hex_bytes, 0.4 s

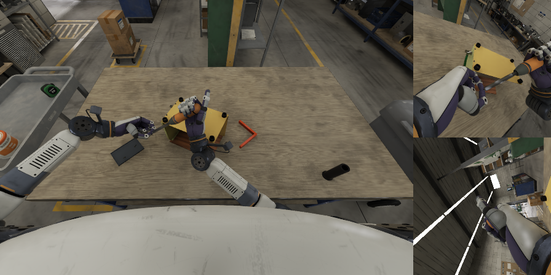R -69 320 351, -46 -87 18, 18 11 98, 0, tips 67 94 79, 21 36 73, 5 31 67, -11 29 64, -28 41 73. L -212 500 328, 83 47 -29, -21 -21 -95, 0, tips 18 -41 106, 20 -53 107, 7 -45 63, -10 -43 56, -22 -42 51. Base. Head 0 58. Camera 718, 0 85 53, 100 0 0

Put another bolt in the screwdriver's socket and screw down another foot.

800800800800800800FFF8008008008008008008008008008008008008008008007FC7F080A9497C4884FFF80D7F880480580B7F4800800800800800800800800800800800800800800
